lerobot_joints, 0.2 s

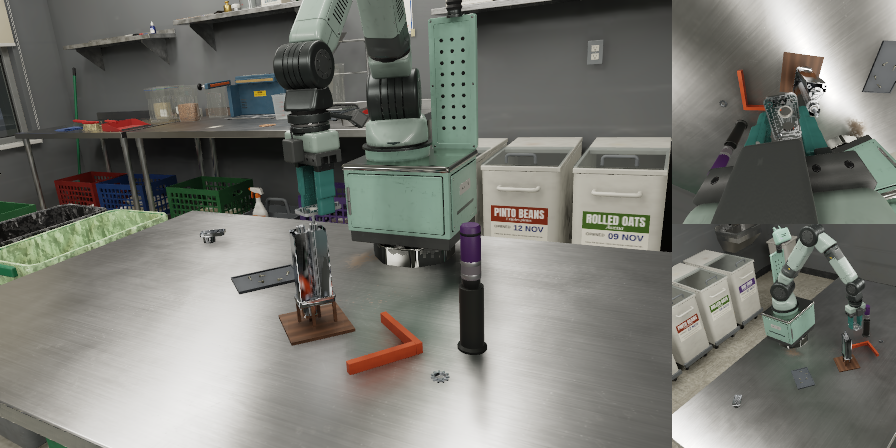R joints -18 26 -15 114 10 40 23, 427 15 245, 1 0 -100, -43 -90 0, 42. Camera 1164 505 480, -81 -50 -29, -50 86 -9
{"j1.pos": -17.9, "j2.pos": 26.4, "j3.pos": -14.6, "j4.pos": 114.5, "j5.pos": 9.9, "j6.pos": 39.9, "j7.pos": 22.7, "grip.pos": 45}

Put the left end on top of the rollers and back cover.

{"j1.pos": -17.3, "j2.pos": 24.5, "j3.pos": -17.9, "j4.pos": 118.0, "j5.pos": 11.2, "j6.pos": 38.9, "j7.pos": 28.5, "grip.pos": 34}
